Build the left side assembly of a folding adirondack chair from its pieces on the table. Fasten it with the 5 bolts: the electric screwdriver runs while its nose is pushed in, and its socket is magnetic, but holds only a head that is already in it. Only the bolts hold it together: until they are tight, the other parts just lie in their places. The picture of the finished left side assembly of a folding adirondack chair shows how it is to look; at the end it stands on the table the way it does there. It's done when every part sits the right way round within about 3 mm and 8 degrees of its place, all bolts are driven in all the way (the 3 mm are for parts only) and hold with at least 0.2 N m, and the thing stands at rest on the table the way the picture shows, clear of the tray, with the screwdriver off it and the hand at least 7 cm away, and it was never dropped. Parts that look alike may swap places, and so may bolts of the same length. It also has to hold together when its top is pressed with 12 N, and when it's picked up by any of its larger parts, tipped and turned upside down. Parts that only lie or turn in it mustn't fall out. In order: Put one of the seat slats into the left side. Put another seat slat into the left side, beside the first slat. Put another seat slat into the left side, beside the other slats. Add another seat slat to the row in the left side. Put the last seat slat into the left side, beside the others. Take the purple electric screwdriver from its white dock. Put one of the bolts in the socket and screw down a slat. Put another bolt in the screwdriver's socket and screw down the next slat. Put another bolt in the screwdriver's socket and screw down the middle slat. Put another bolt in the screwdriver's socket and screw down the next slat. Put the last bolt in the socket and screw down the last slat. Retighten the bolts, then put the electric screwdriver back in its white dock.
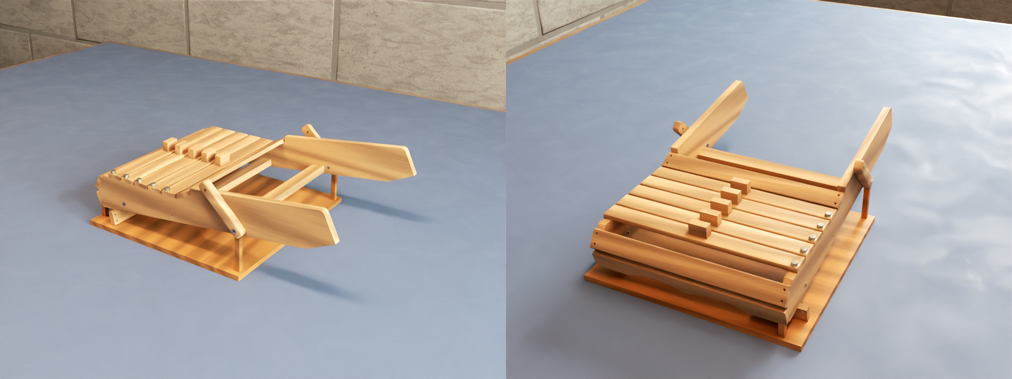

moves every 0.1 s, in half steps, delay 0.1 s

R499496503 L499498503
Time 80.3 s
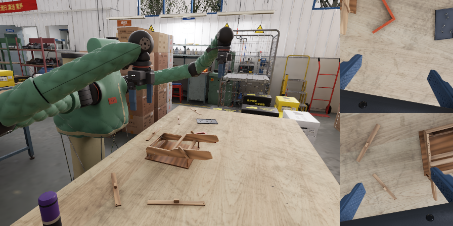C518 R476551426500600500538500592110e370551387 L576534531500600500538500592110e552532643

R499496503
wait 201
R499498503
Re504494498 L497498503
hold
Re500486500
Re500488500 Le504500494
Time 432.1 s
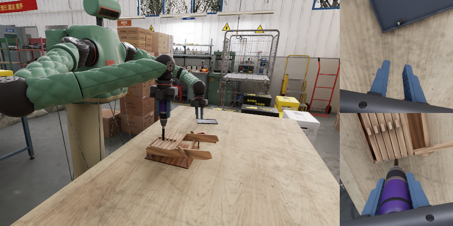C518 R496571452500600501591500459034e387535390 L559612574504599488590491457023e529547703

L535524565518434512500
L528526553517448508500
L518528536511466504500
R499496503 L511526519505484502500
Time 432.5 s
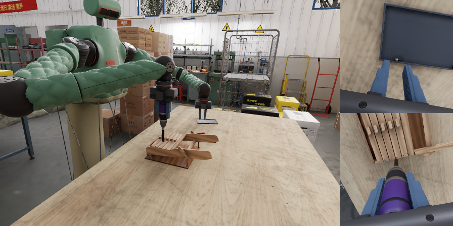C518 R495571452500600501591500459034e387535390 L565618584500600499600500494023e527548704

L503520507
hold
L498500501
hold
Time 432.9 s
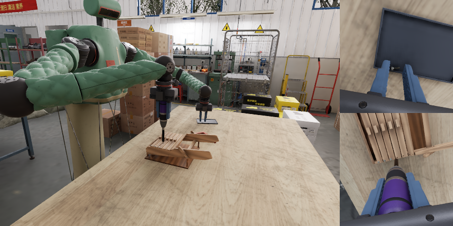C518 R496571452500600501591500459034e387535390 L566621585500600500600500496023e527549704

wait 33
L498502501
L498506501
L498510501
L499508503
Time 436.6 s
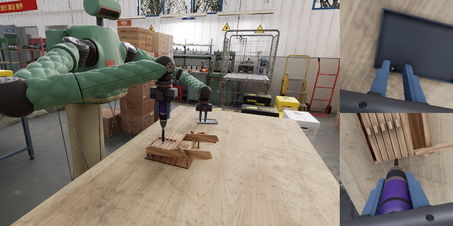C518 R496571452500600501591500459034e387535390 L566622585500600500600500496023e527550704

L499506503
L499504503
L498504501
hold
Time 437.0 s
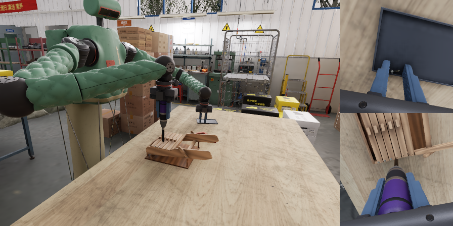C518 R496571452500600501591500459034e387535390 L566623585500600500600500496023e527550704

L496500502500500500489
hold
hold
hold
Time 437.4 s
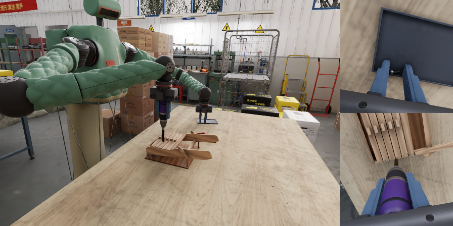C518 R496571452500600501591500459034e387535390 L566624585500600500600500496015e527550704

hold
L498498501
L498496501e507498490
hold
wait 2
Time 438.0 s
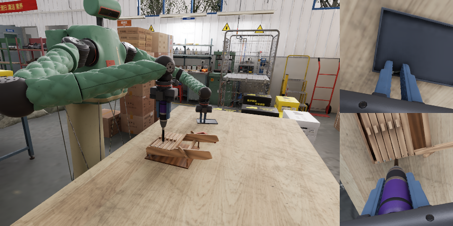C518 R496571452500600501591500459034e387535390 L565623585500600500600500496015e527550704

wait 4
L499496503
L500496509
L500498515
L500500520
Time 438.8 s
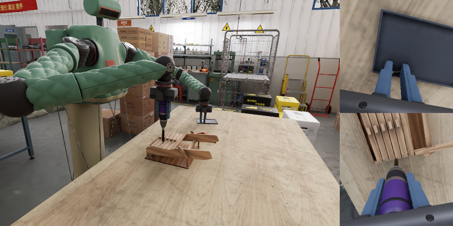C518 R496571452500600501591500459034e387535390 L566623587500600500600500496015e527549705

L499498518500500500515
L499498512500500500508
L498498505
hold
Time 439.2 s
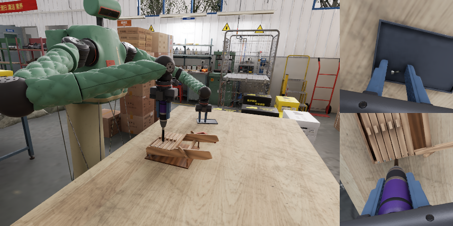C518 R496571453500600501591500459034e387535390 L566624589500600500600500496022e526549707

hold
L498490501499494498500
L498484501499488498500
L499482503500468500500
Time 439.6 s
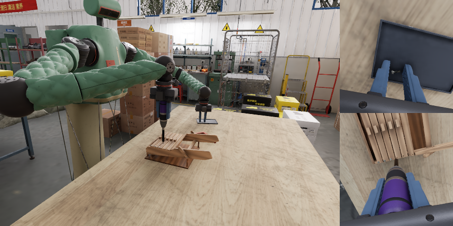C518 R496571452500600501591500459034e387535390 L566623589500600500600500498023e525548707

L499488503500444500500
L500492500500424500500
L499494498500412500486e501516488
L501494497500406500500
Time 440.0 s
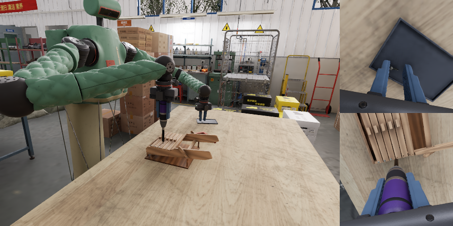C518 R496571453500600501591500459034e387535390 L566621589500600500592500539023e525550708

L502494499500404500500
L502496499500404500500
L502498499500404500500
L502500499500406500500e501520487
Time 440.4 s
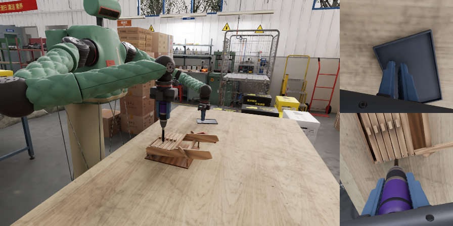C518 R496571453500600501591500459034e387535390 L566620588500600500547500588007e524553707

L504500498500408500500
L504496498500424500500
L502498499500442500500
L500500500500466500500
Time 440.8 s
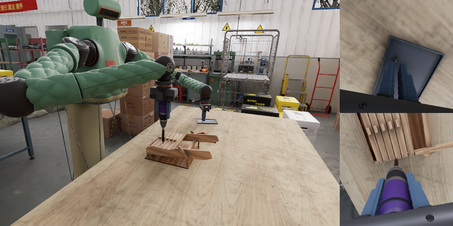C518 R496571452500600501591500459034e387536390 L567620588499600500489499599007e523557706

L500498500499486498500
hold
hold
hold
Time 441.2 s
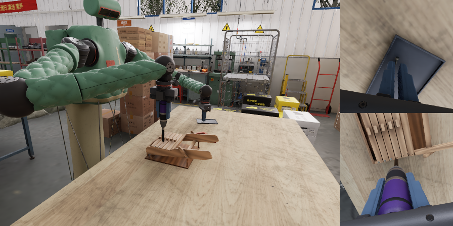C518 R496571452500600501591500459034e387536390 L568621588500600500479500598007e522558706

hold
hold
hold
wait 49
L500502500500492500500
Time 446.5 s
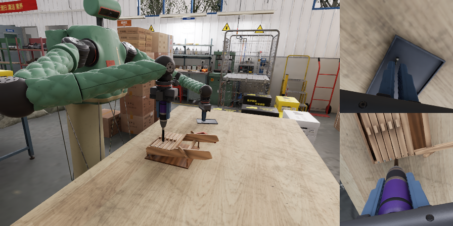C518 R496571452500600501591500459034e387536390 L568621588500600500479500598007e522558706

L501508502500486500500
L499510503500488500500
L498508501
L498506501
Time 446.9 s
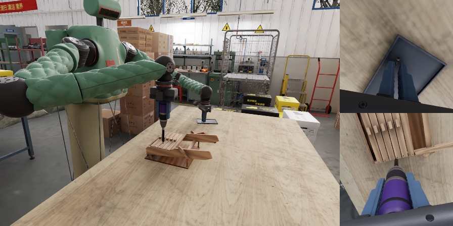C518 R496571452500600501591500459034e387536390 L568622588500600500472500596007e522559705

L498504501
L498504501
L498502501
hold
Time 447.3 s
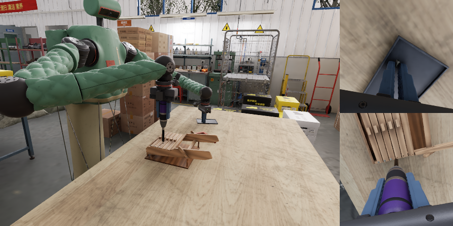C518 R496571453500600501591500459034e387536390 L568624587500600500472500596007e522560705

L498502501500500500493
hold
hold
hold
hold
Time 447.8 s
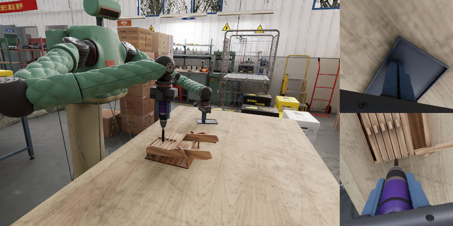C518 R496571452500600501591500459034e387536390 L568624587500600500472500596002e522560705

L497490503
L497476503
L499462503
L498460501
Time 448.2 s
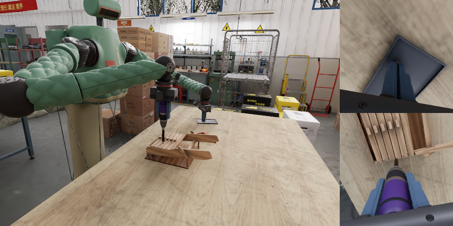C518 R496571452500600501591500459034e387536390 L568621588500600500472500596002e522559705

L498472501
hold
hold
hold
hold
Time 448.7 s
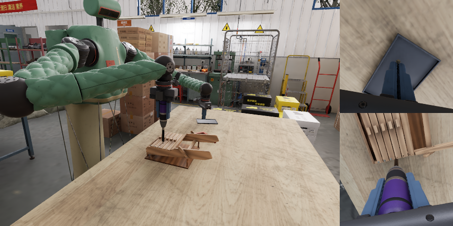C518 R496571453500600501591500459034e387536390 L568617587500600500472500596002e523557706

L498496501
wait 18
R498498501
R499506498497500499500
R499510498
R500512500
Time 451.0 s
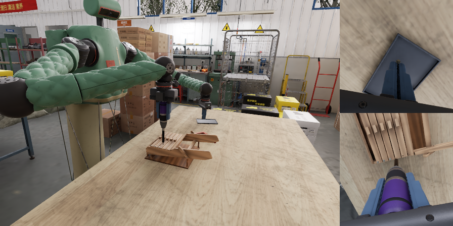C518 R496572452500600500591500459034e387536390 L568617587500600500472500596002e523557706

R499510503
R499510503
R498506501
R498504501
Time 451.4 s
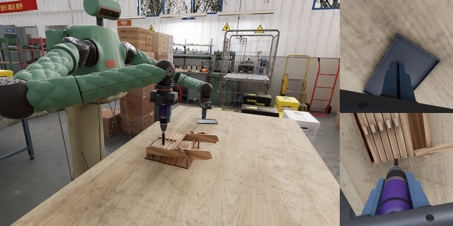C518 R496576452500600500591500459034e387537391 L568617587500600500472500596002e523557706

R498502501
R499502503
hold
R498498501
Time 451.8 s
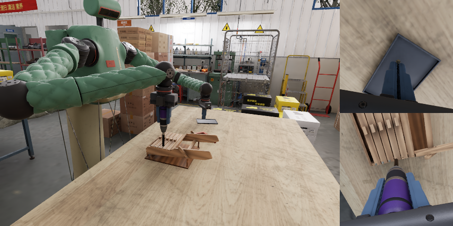C518 R496577452500600500591500459034e387537391 L568617587500600500472500596002e523557706

hold
hold
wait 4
R498498501
R498500501
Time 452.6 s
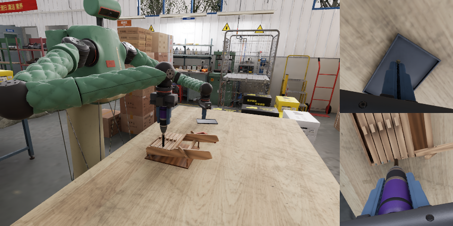C518 R496577452500600500591500459034e387538391 L568617587500600500472500596002e523557706

R498504501
R498504501
R498504501
R498508501
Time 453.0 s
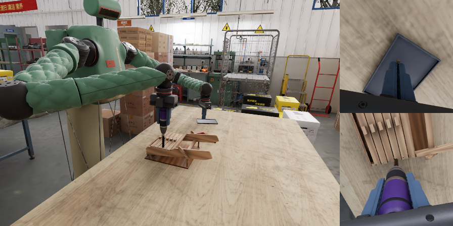C518 R496578452500600500591500459034e386538391 L568617588500600500472500596002e523557706

R498508501
R498508501
hold
hold
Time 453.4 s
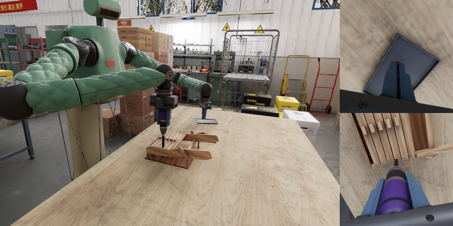C518 R496579452500600500591500459034e386538391 L568617588500600500472500596002e523557706

hold
hold
hold
hold
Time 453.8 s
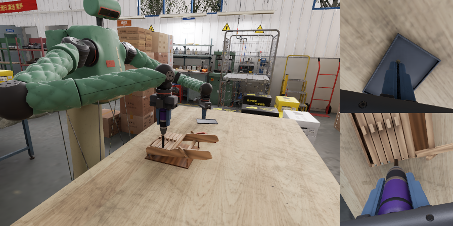C518 R496579452500600500591500459034e386538391 L568617588500600500472500596002e523557706

hold
R498506501
hold
hold
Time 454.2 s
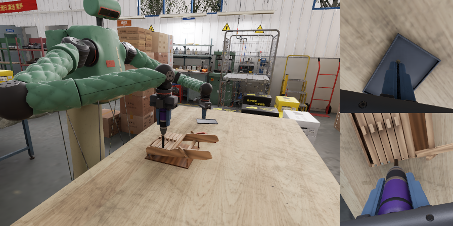C518 R496579452500600500591500459034e386538391 L568617588500600500472500596002e523557706

hold
hold
hold
hold
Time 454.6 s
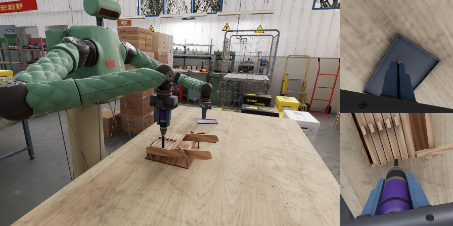C518 R496579452500600500591500459034e386538391 L568617588500600500472500596002e523557706

hold
hold
hold
hold
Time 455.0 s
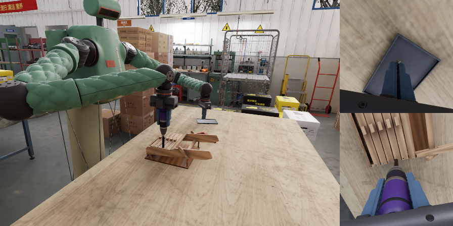C518 R496579452500600500591500459034e386538391 L568617588500600500472500596002e523557706

hold
R498506501
hold
hold
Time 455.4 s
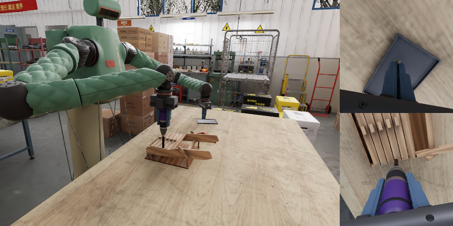C518 R496580452500600500591500459034e386538391 L568617588500600500472500596002e523557706

hold
hold
hold
hold
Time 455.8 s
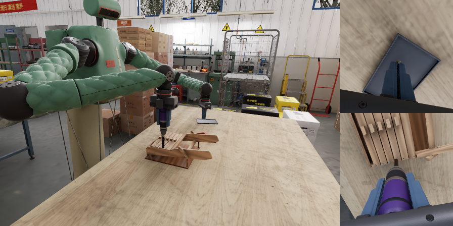C518 R496580452500600500591500459034e386538391 L568617588500600500472500596002e523557706

hold
R498506501
hold
hold
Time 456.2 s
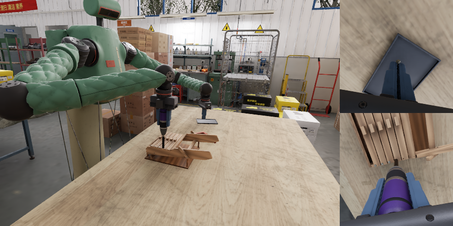C518 R496580452500600500591500459034e386538391 L568617588500600500472500596002e523557706

hold
hold
hold
hold
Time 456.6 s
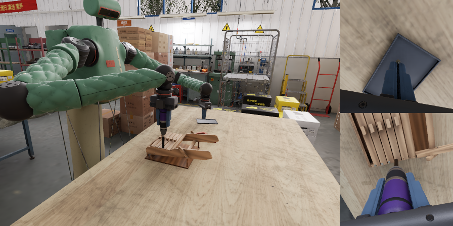C518 R496580452500600500591500459034e386539391 L568617588500600500472500596002e523557706

hold
R498506501
hold
hold
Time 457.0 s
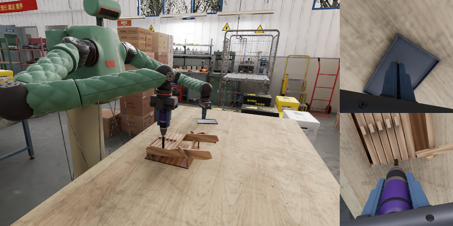C518 R496580452500600500591500459034e386539391 L568617588500600500472500596002e523557706

hold
hold
hold
hold
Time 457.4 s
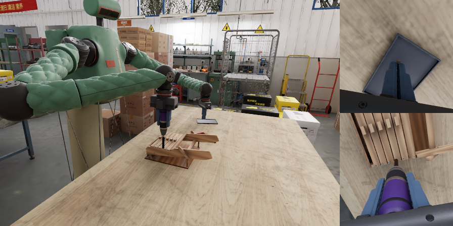C518 R496580452500600500591500459034e386539391 L568617588500600500472500596002e523557706

R498506501
hold
hold
hold
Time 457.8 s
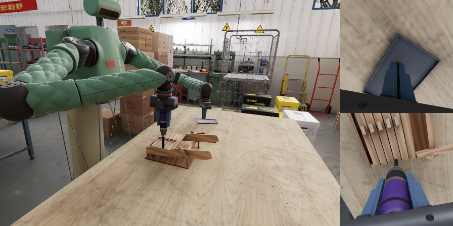C518 R496580452500600500591500460034e386539391 L568617588500600500472500596002e523557706

hold
hold
hold
hold
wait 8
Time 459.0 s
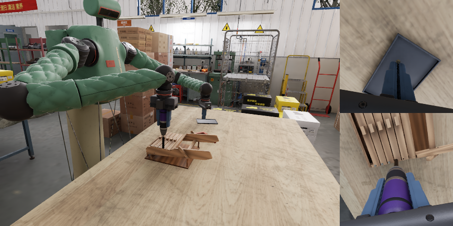C518 R496580452500600500591500459034e386539391 L568617588500600500472500596002e523557706

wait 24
R498504501
R497498499 L496486495499500503500
R496492495 L492474486497498503500e512496484
R491494489507500495500 L479468463495494509500
R487498480514500492500 L465470441491490515500
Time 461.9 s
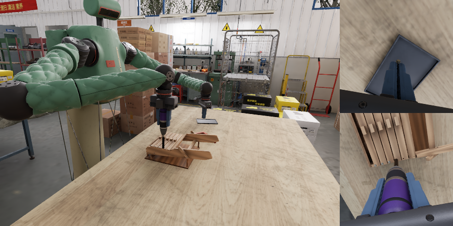C518 R496579452500600501591500459034e386538391 L567614586499600499471500596002e523557705

R482500473521500488500 L454474422488486523500
R480502470523500488500 L450478417484484529500
R480502470525500487500 L449484415484482533500
R481504471525500487500 L449488415483480536500e510540439
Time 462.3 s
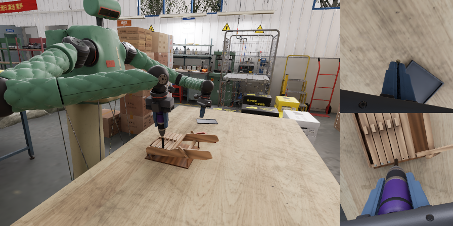C518 R493580447509598517591498460034e372535390 L559609572485598491462502593002e526561696

R484504474523500488500 L451488414484478538500
R486504478523500488500 L449488413485478540500
R488500483518500492500 L449490413486480541500
R491496491515500494500 L449490415486482541500
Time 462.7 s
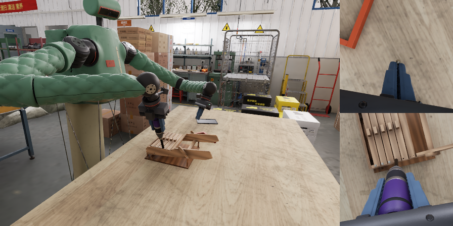C518 R491581442519592535591497459034e358530390 L549607554462590477448500586002e527570685

R496490495 L452492416487482541500
R498486501503500497500 L449492415489484540500
R501474506 L452490416492486536500
R503464512 L454490420494488531500
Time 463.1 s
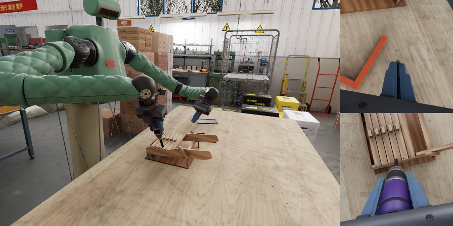C518 R490580440522589541591497459034e354528390 L538605533440571463439489578002e525583669

R515458533499498498500 L459488431495490524500
R528458558499494498500 L463490442495494519500e496524447
R537464578498490496500 L475492459497496512500
R542472584498490495500e581538501 L483496472497498508500
